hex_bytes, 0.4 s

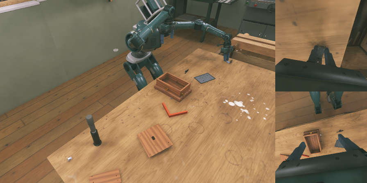R 198 567 1270, 0 100 0, 69 0 73, 110. L 808 888 1482, 12 96 -24, 89 0 46, 24. Base. Camera 905, -3 65 76, 100 5 0

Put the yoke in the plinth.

8008008008008008000007E47FF79D800800800FFF800800800
